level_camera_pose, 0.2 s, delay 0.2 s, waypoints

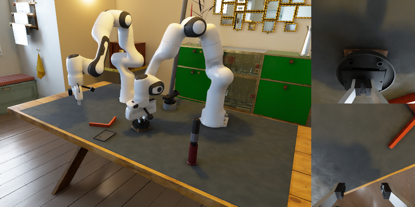R -478 494 1327, 0 100 0, 45 0 -89, 64. L -72 579 1245, -1 99 10, -81 5 -59, 7. Camera 633, 1 35 94, 100 -3 0
R381623582500600500545500411064 L482645561499599510419505441007

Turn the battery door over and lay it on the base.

R380623582500600500545500411064 L482646561501600508419506441000
